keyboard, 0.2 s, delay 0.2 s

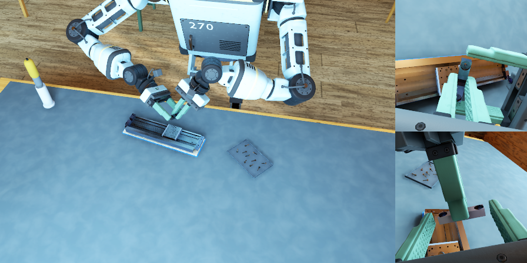R -94 879 827, 68 34 -65, -45 -50 -74, 76. L -81 874 823, -58 80 -19, -68 -34 65, 12. Base. Camera 1013, -1 76 65, 100 1 0

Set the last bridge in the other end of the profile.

R> a10 r1 w9 i6 l2 L> f1 x12
